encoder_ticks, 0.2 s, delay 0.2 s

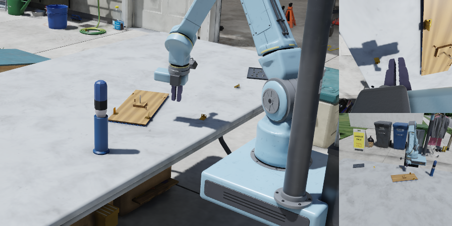R joints 25 30 19 124 -40 30 -96, 478 -86 83, 7 -9 -99, 95 32 4, 6. Torso joints 458. Base. Camera -468 1252 680, 55 -75 -37, -80 -60 4
2329,2390,2260,3462,1596,2385,958,6,458,0,0,2048

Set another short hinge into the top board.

2084,2366,2030,3561,1171,2361,1466,26,458,0,0,2048
